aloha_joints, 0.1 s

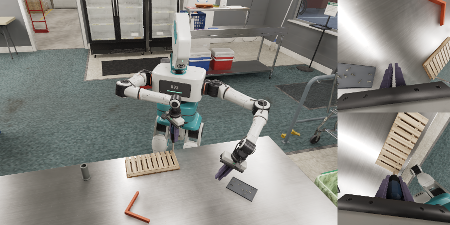R joints 102 4 -96 104 -80 82 138, 332 55 154, 0 1 -100, -64 -76 0, 30. L joints 87 66 -98 82 -67 73 13, 489 354 84, 2 -39 -92, 4 -92 39, 9. Torso joints 323. Base. Camera 1360 302 1035, -80 -22 -55, -28 96 3
[1.524, 1.151, -1.712, 1.429, -1.170, 1.271, 0.228, 0.07, 1.775, 0.075, -1.672, 1.808, -1.391, 1.440, 2.412, 0.24, 0.323, 0.000, 0.000, 0.000]

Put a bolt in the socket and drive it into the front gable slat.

[1.560, 1.184, -1.751, 1.434, -1.302, 1.317, 0.461, 0.07, 1.778, 0.072, -1.671, 1.808, -1.390, 1.443, 2.415, 0.00, 0.323, 0.000, 0.000, 0.000]
